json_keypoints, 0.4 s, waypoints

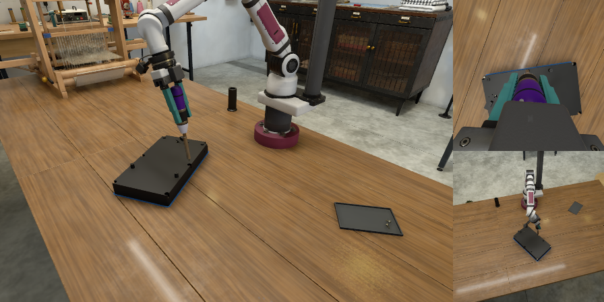R 401 -24 202, -12 30 -95, 95 30 -3, 34. Camera 803 615 538, -57 -64 -52, -75 66 1
{"arm": {"points": [416.0, -59.2, 315.7, 375.3, -31.6, 202.9, 427.2, -15.5, 201.3]}}

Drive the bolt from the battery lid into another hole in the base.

{"arm": {"points": [414.3, -56.6, 297.2, 390.0, -24.0, 183.9, 409.2, -18.0, 183.3]}}
